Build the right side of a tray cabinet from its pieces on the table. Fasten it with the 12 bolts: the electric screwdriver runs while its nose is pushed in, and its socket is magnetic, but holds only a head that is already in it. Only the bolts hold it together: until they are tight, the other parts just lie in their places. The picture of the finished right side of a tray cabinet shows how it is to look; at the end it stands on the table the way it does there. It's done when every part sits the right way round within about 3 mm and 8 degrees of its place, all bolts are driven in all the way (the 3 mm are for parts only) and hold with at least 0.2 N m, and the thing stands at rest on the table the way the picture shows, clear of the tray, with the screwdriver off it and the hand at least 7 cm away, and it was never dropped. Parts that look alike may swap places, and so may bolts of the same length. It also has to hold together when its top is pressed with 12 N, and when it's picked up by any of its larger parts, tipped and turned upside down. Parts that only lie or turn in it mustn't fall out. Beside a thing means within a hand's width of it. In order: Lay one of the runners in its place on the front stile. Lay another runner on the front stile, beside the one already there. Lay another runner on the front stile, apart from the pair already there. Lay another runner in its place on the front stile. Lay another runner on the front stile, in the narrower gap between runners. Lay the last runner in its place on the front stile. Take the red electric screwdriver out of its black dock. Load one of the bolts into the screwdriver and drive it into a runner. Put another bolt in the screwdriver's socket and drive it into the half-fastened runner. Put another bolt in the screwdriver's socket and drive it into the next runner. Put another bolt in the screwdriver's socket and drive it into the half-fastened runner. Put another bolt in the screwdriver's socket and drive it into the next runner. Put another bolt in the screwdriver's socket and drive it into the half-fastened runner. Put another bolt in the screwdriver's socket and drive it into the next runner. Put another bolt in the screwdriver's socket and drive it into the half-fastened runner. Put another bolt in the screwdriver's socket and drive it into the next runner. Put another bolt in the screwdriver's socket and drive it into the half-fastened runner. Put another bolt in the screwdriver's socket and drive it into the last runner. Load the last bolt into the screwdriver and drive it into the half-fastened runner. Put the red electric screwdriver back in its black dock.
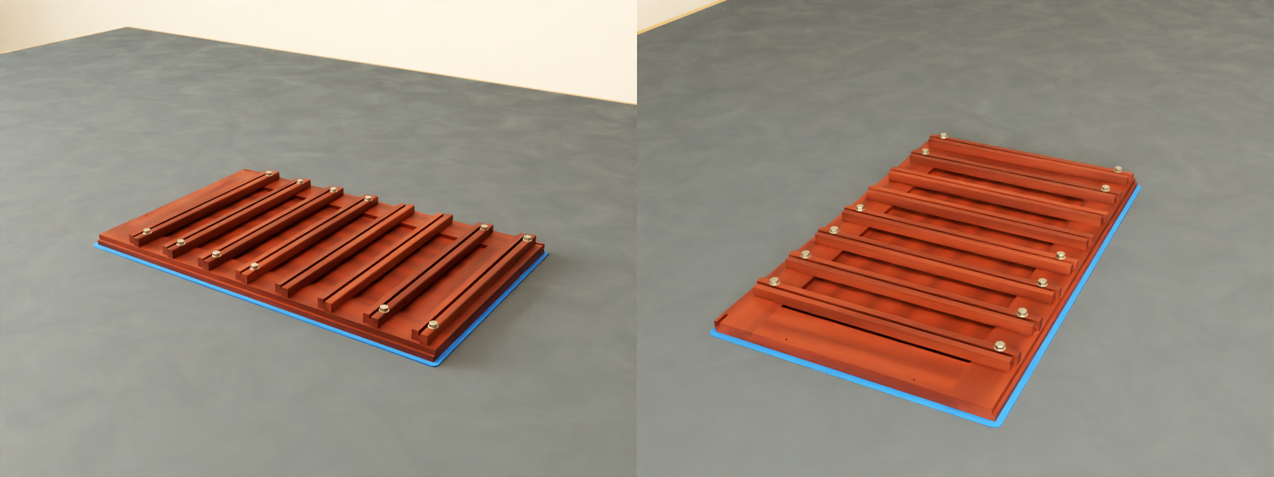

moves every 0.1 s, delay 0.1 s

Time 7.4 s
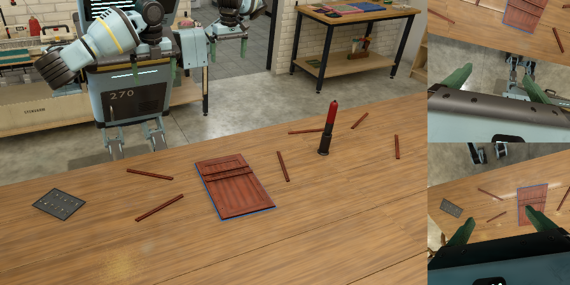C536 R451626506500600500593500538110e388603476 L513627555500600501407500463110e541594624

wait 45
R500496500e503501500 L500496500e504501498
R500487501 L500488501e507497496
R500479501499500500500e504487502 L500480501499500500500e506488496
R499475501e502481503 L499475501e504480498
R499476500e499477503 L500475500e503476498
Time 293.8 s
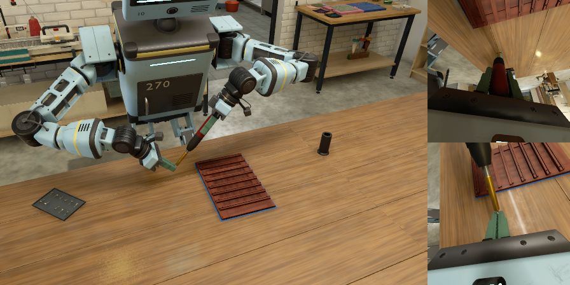C536 R464703487568570520528500404002e350660487 L490668494440579484502482402030e584631550

L499501500497504499500
L500500500482524495500
L500500500477530494500
L500500500482523495500
L499499500492511497500
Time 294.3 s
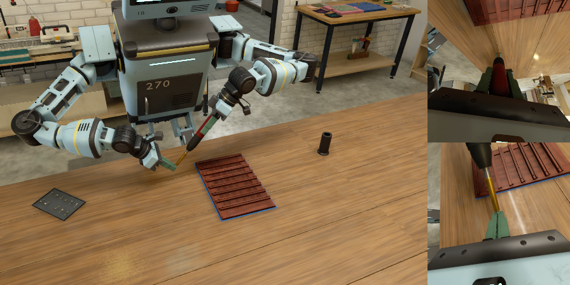C536 R464702487569570520528499404001e350659487 L490668494440579484495476403030e584632550

hold
hold
hold
hold
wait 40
R500501500500500500514
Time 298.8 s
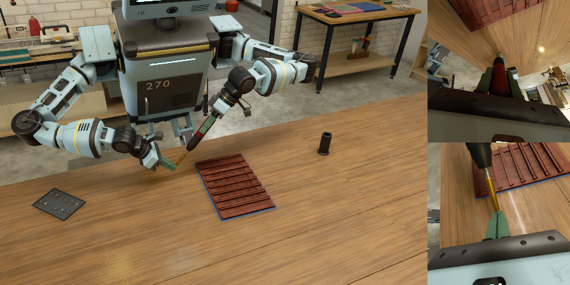C536 R464702487569570520528499404002e350659487 L490668494441579484485470406030e583632549

R500501500500500500512
hold
hold
R499499500 L501499500
R497497500 L503498501
R495495499 L506498501
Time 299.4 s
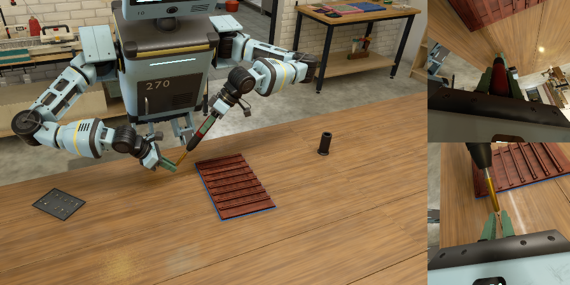C536 R464702487569570520528499404014e350659487 L490668494441579484485470406030e583632549

R492494497 L509498501
R486494494498499502496 L514498499501500498500
R478495492496497503500 L520497495502499495500
R469497489494495505500 L527496488502499493500
R461501485491492508500 L534496482503499490500
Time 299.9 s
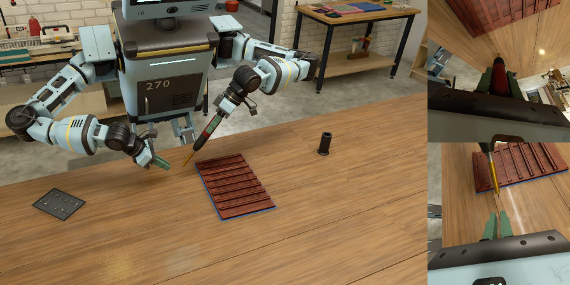C536 R458700485567572519530497405009e345655488 L496667493444582485484472405030e585631552

R457504482490490510500 L538495477504498488500e496483491
R453506481490490511500e481478510 L541495474505497487500
R451506481489489511500 L542494472506497486500
R450506481489488511500 L542494471505498485500
R450506481491488512500 L543496471505498484500
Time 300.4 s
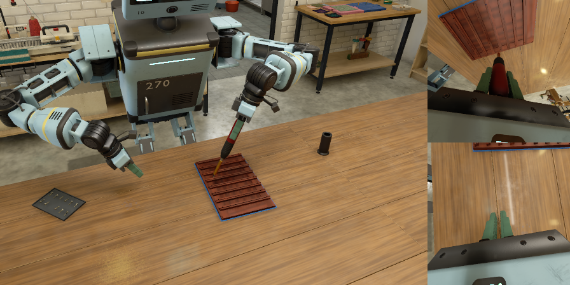C536 R433701476549586514548487413009e334643494 L517664480465593491482484403030e582622547

R450505479491488512500 L543494470504497485500
R450505479491488512500 L540496473504497486500
R450505479492488513500 L535500477504498487500
R450505479493487513500 L527503482503499490500
R450505479494487513500 L519507487502499493500
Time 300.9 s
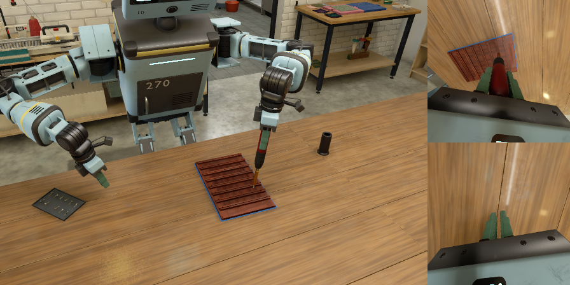C536 R405705465525597507570487429009e327636501 L539663465492600499484498401030e574616537

R453506481494488512500 L511507492
R459508484495490511500 L505507497500500498500
R468510488497492509500 L501505500
R477511491498494506500
R487511495498496504500 L500499500
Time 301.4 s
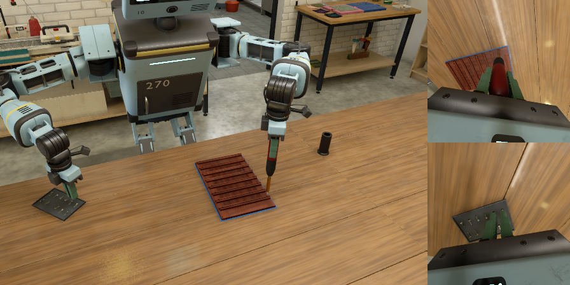C536 R381709456503600502584498447009e324633505 L545667461499600501484500401030e571617534

R495509498
R499506499
hold
hold
hold
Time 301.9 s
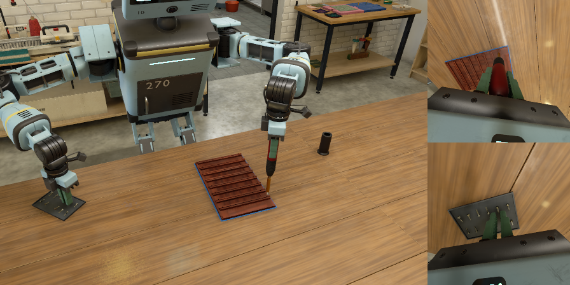C536 R378713455500600500586500450009e324634505 L545667461499600501484500401030e571617534

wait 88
L500500500
L499501500
L499501500
L499501500
L500501500
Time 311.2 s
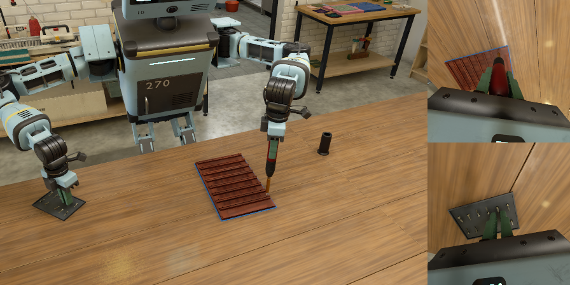C536 R378713455500600500586500450009e324634505 L545668461499600501485500401030e571617534

L500501500
L500501500
L500501500
L500501500
L500501500
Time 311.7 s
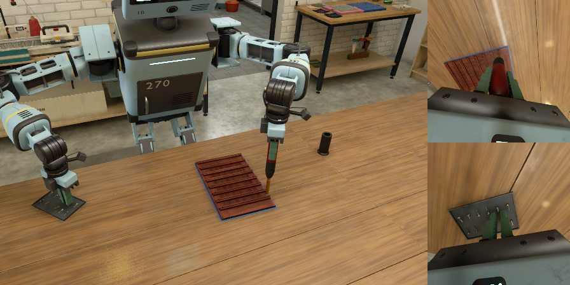C536 R378713455500600500586500450009e324634505 L545669461499600501484500401030e571618534

L500501500
L499501500
L499501501
L500501500
L500502500
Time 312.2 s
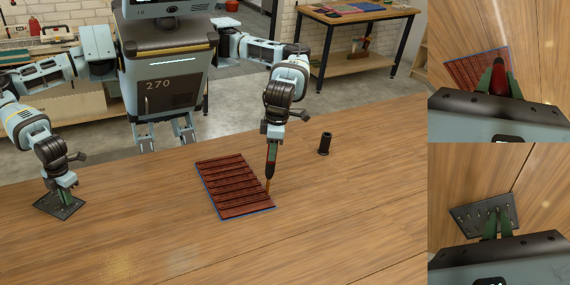C536 R378713454500600500586500450009e324634505 L545670461499600500485500401030e571618534

L500502500
L500502500
L500502500
L500499500
hold
hold
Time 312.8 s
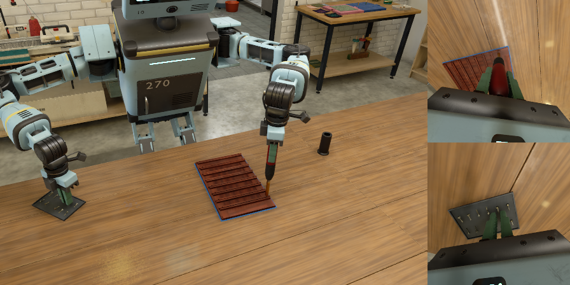C536 R378713455500600500586500450009e324634505 L545671461499600501484501401030e571619534

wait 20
L499501500
L499504500
L499506500
hold
hold
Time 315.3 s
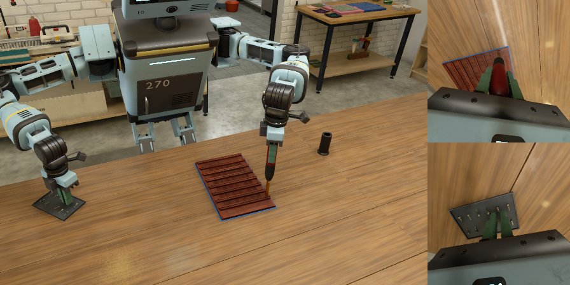C536 R378713455500600500586500450009e324634505 L544672461500600501485501401030e571619533

L500504500
hold
hold
Le501507501
L500505500
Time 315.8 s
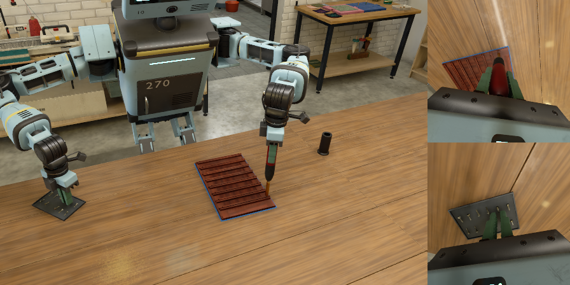C536 R378713455500600500586500450009e324634505 L544672461500600501485501401030e571619533

hold
hold
hold
L500505500
hold
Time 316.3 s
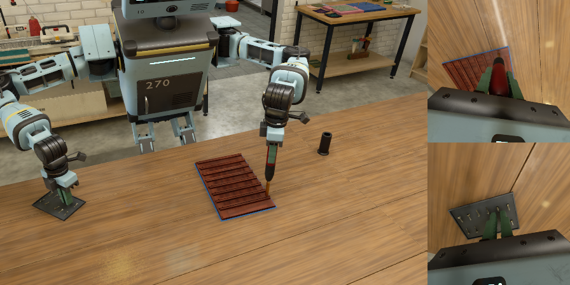C536 R378713455500600500586500450009e324634505 L544672461500600501485501401030e571621533

hold
L500505500
hold
hold
L500505500
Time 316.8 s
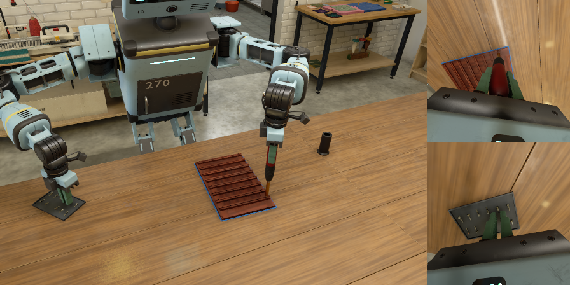C536 R378713455500600500586500450009e324634505 L545672461499600501485500401030e571621534

hold
L500505500
hold
L500506500
hold
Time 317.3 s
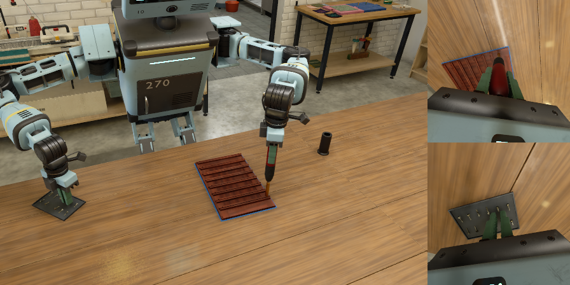C536 R378713455500600500586500450009e324634505 L545673461499600501485500401030e571621534

R500502500500501500500
R500505500500502500500
R501507500
R501506500
R500505500 L500506500
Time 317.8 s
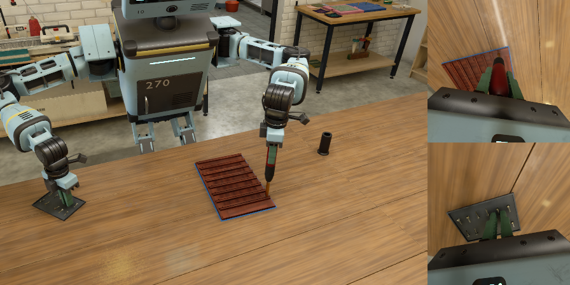C536 R378715455500600500585500448009e324634505 L545673461499600501485500401030e571621534

R500505500
hold
hold
R501501500500500500491
hold
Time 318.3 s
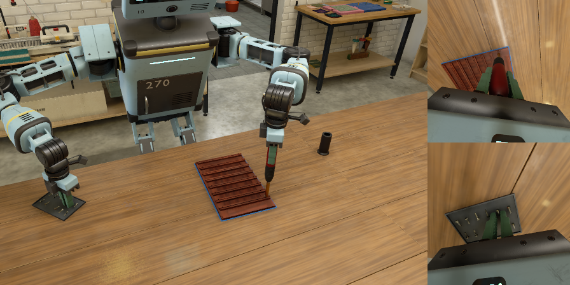C536 R378716455500600500585500448009e324635505 L545673461499600500485500401030e571621534

hold
L500506500
hold
hold
hold
